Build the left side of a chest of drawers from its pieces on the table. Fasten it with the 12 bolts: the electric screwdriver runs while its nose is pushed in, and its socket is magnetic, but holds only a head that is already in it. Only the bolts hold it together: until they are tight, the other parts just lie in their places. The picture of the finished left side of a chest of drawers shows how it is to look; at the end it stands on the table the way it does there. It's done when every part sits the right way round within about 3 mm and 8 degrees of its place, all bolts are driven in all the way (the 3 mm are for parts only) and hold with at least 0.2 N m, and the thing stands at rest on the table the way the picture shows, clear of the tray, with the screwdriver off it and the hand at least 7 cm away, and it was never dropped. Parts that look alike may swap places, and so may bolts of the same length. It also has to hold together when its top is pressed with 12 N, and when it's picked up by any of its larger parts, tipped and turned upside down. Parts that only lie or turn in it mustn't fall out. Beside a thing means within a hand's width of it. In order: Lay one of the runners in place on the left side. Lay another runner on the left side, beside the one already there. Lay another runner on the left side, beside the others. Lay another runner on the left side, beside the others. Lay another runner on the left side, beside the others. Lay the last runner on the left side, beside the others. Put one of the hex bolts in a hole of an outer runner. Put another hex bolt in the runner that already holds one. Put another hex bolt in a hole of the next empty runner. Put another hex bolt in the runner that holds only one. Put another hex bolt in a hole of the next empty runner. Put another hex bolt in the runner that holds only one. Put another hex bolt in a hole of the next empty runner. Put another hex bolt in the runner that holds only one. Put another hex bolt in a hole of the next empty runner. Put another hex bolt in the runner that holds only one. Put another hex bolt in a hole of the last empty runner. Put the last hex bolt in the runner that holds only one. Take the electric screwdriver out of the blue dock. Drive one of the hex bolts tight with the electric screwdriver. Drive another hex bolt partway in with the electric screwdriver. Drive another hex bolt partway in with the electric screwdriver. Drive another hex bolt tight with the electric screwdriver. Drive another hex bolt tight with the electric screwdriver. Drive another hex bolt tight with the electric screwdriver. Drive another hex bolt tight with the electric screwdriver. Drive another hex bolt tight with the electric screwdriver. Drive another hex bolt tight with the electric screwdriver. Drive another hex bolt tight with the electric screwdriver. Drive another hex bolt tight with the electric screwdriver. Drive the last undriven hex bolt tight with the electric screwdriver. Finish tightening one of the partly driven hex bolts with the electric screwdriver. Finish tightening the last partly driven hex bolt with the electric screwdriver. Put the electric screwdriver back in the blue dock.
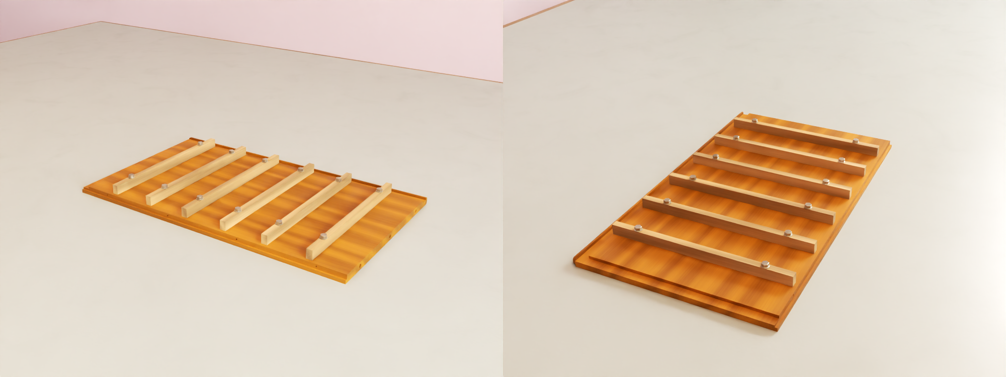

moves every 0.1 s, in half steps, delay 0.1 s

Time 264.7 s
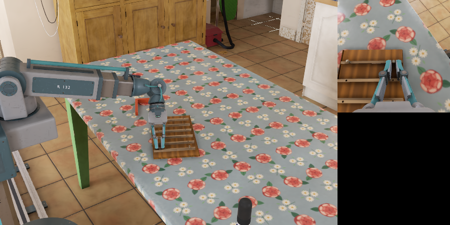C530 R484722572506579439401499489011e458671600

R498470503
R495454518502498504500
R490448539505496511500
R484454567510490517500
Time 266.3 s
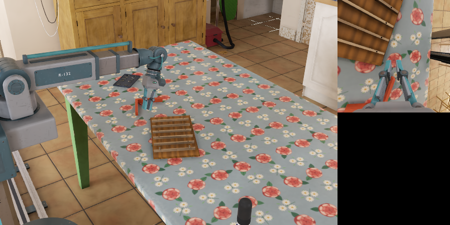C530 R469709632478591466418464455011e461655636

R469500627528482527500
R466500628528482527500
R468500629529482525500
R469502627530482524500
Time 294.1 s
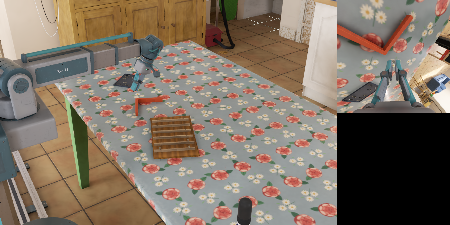C530 R454708671460590486436461433006e459655664

R544496375468520475500
R544496375470522474500
R546498376468522473500
R548500377469520471500
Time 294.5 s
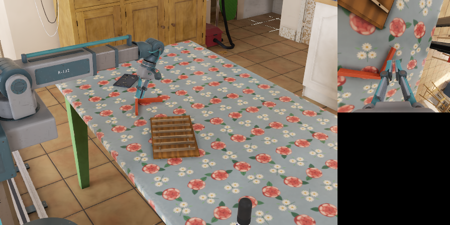C530 R461707650470592475423461449006e459653651

R548500377470520469500
R546500379472520470500
R543500376473520469500
R543500376473520469500
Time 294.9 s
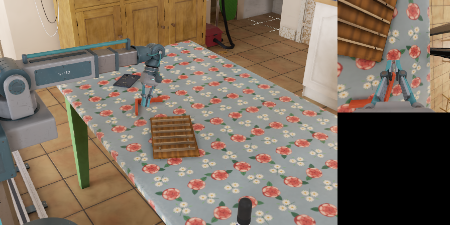C530 R469707630481591463412467465006e459653639

R543500373474520467500
R541500375474520467500
R541504380477518467500
R538510387479518468500
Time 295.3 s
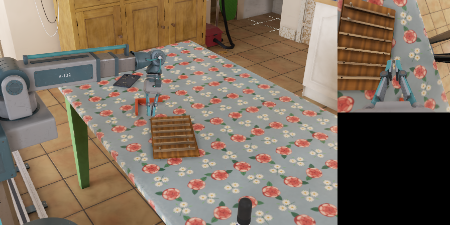C530 R476707609492587452404480480006e459655626

R535516395480516469500
R532522405482514473500
R529526420484510477500
R524532434488508482500
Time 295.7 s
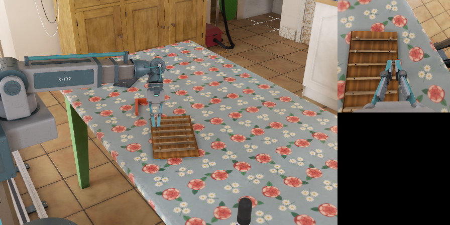C530 R481710591501582443401495491006e458659615

R517540455492506487500
R510542472496504492500
R504538488
R502530497
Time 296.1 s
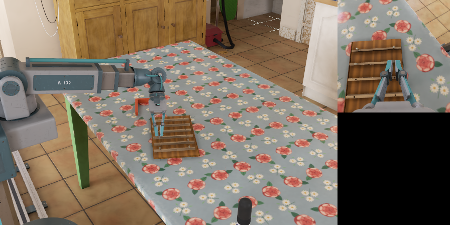C530 R484716584505579439400502494006e459665610

hold
hold
R500502500
hold
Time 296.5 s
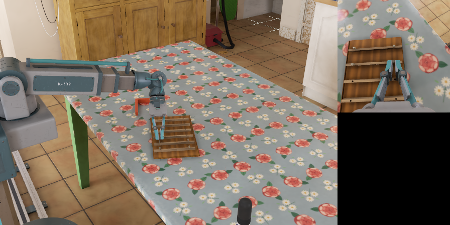C530 R484719584505579439400502494006e459668610

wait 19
R502500501
hold
hold
hold
hold
hold
hold
R500502500
R501504498
R501508498
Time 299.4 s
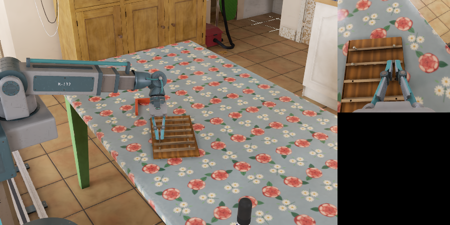C530 R484719584505579439400502494006e459668610

hold
hold
hold
hold
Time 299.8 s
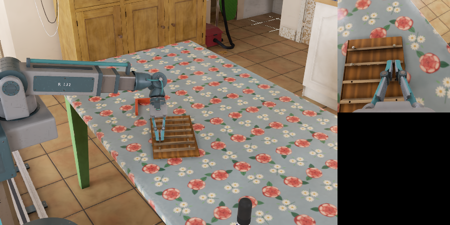C530 R485720584505579439400502494006e459669610

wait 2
R500502500
R500504500500500497500
R500508500
R499510502
hold
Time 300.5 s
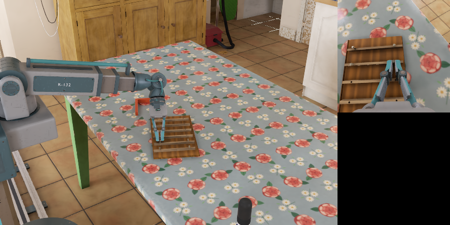C530 R485721584506579439400503494006e459670610

hold
R500502500
hold
hold
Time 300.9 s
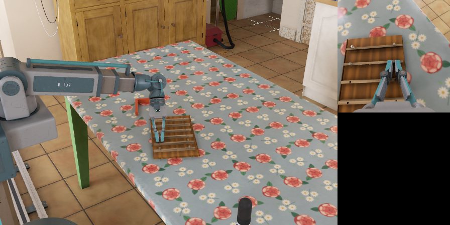C530 R484722584506579439400503494006e459671610

hold
hold
R500500500500500500505
hold
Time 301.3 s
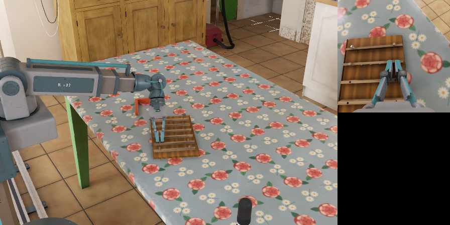C530 R484722584506579439400503494006e459671610

hold
hold
hold
hold
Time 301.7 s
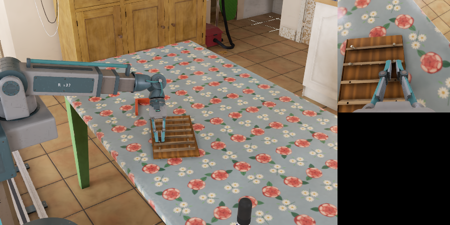C530 R484722584506579439400503494011e459671610

hold
hold
hold
hold
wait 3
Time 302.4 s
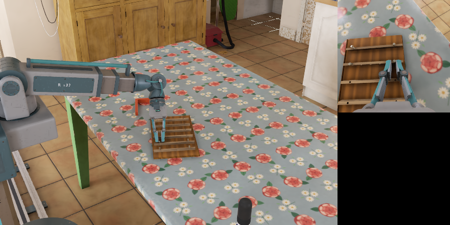C530 R484722584506579439400503494011e459671610

hold
hold
hold
hold
hold
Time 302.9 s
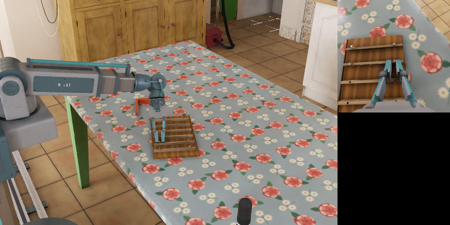C530 R484722584506579439400503494011e459671610

hold
hold
hold
hold
hold
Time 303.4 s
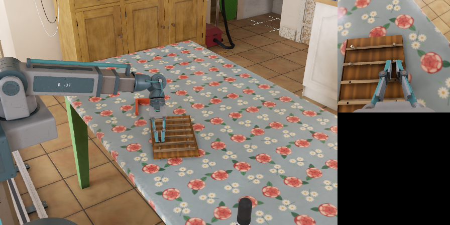C530 R484722584506579439400503494011e459671610

hold
hold
hold
hold
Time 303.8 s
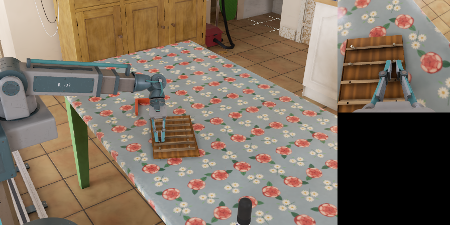C530 R484722584506579439400503494011e459671610

hold
hold
hold
hold
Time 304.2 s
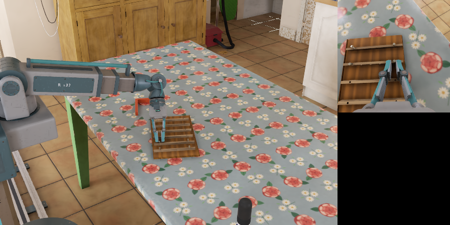C530 R484722584506579439400503494011e459671610

hold
hold
hold
hold
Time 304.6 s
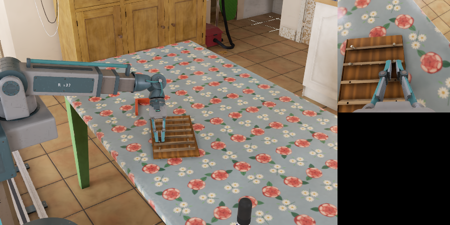C530 R484722584506579439400503494011e459671610

hold
hold
hold
hold
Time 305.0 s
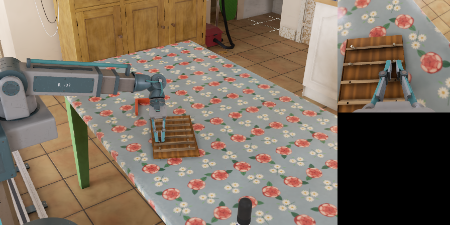C530 R484722584506579439400503494011e459671610

hold
hold
hold
hold
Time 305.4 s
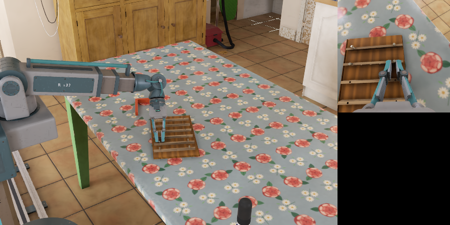C530 R484722584506579439400503494011e459671610

hold
hold
hold
hold
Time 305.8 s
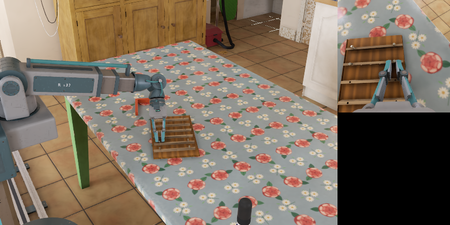C530 R484722584506579439400503494011e459671610

hold
R500492500
R500480500
R499464509501502498500
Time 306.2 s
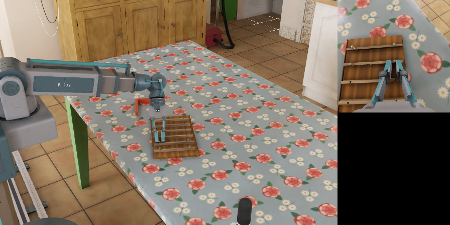C530 R484721584506579439400503494011e459671610

R494450525503506492500
R488448548506510485500
R483456573510516475500
R477468592512522469500
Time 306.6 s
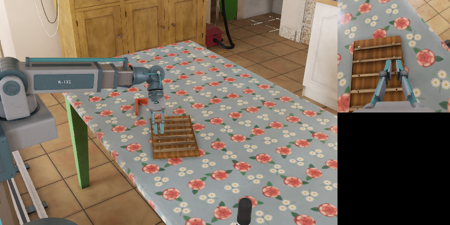C530 R483713589508580440400509498011e457664612

R471480604514526466500
R467488609515528464500
R467496613516528463500
R465500615518528464500
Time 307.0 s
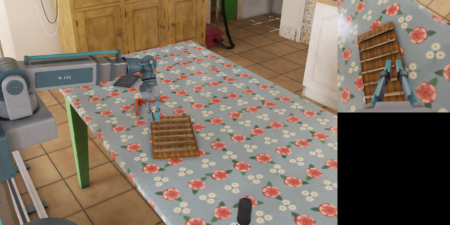C530 R479710606516582445405528514011e450660623

R468502615520528465500
R468500615520528465500
R467500616521528466500
R467500616521528466500
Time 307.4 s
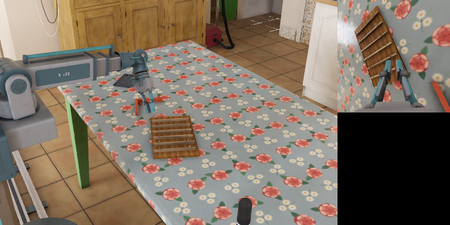C530 R473710625525583451416544532011e441659636

R465500615523528467500
R467500613525528468500
R467500613525528468500
R468500612525528468500
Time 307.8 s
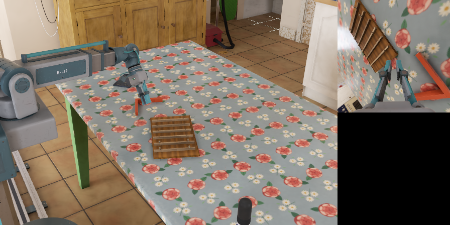C530 R468710645534584457432553551011e433658649

R466500611525528471500
R466500611527528472500
R466500611528528471500
R466500611528528471500
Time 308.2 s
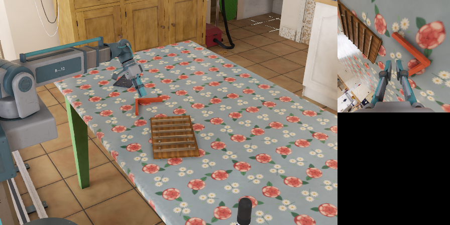C530 R462710663542583463451555568011e426659663

R464502610530528472500
R464502610530528472500
R463500611531526473500
R462500613531526473500
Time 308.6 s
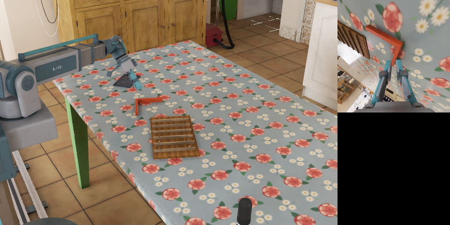C530 R457710682550581469473549583011e418660676

R461502614533526474500
R462504613532526476500
R463506611532526476500
R464510607533524477500
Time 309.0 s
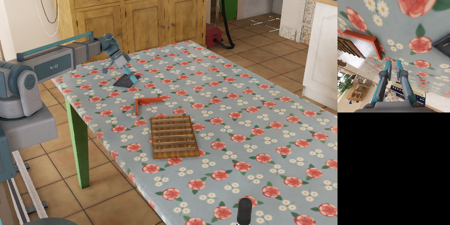C530 R450710701558578475492536593011e409661690

R467512599532522479500
R468514590531522480500
R470514584527520482500
R472518578526518484500
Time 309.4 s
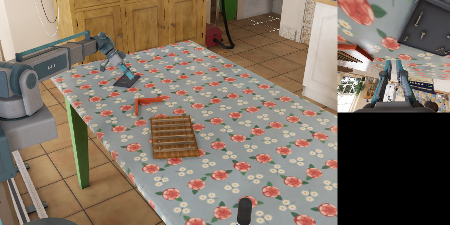C530 R445712717564574480509518598011e402665703

R478522570522514486500
R481528558521512488500
R485534546516510492500
R490538532512506494500
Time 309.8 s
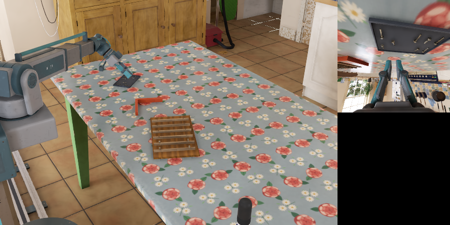C530 R441716729568571484518504598011e396669712

R495538518
R500536507
R500530503
R500520503
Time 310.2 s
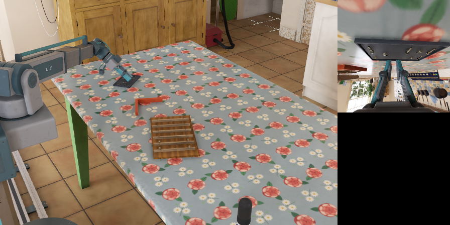C530 R440722732570570485520500598011e394675715

hold
R500504500
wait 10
R500496500
R500482500
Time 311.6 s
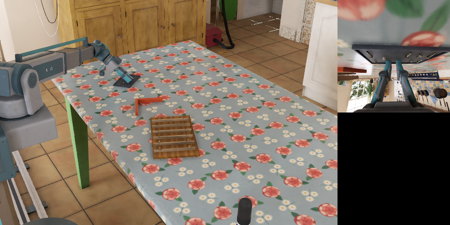C530 R440723732570570486520500598011e394678716

R500466500500502503500
R500450500503502510500
R502446501506502519500
R503452502509504529500
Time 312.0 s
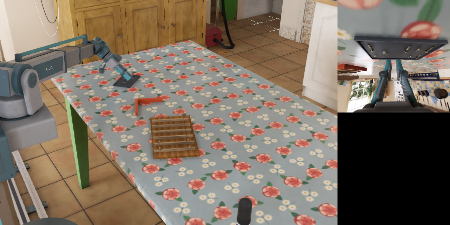C530 R440719732568572486521500598011e395673716

R502462504511504537500
R504472505512506542500
R505478506512506545500
R504482508514508546500
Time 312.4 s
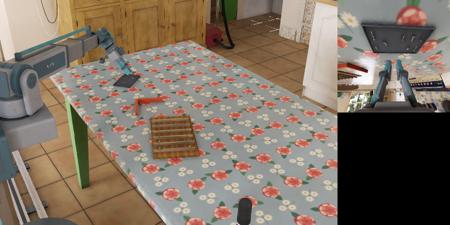C530 R440712732553584489523499597011e403661714

R505488506514508546500
R505492506513508544500
R505494506510506541500
R505496506508506537500
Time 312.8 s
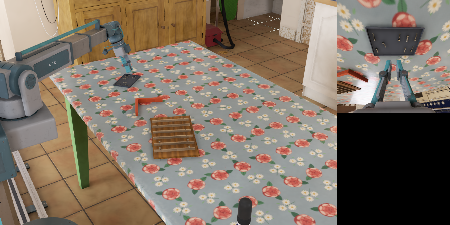C530 R441710734529595494528498596011e416654713

R504496505509506533500
R503498502506504529500
R502500501506504523500
R502500501505502518500
